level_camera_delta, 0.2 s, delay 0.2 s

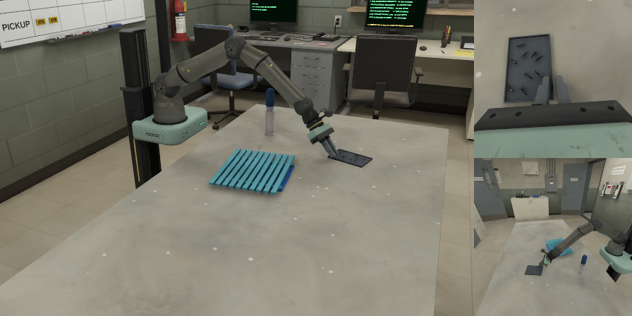R 372 698 1527, 51 74 -44, -65 0 -76, 12. Base. Camera 725, -1 42 91, 100 2 0

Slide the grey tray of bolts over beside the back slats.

R541471504500500500500 B500500500
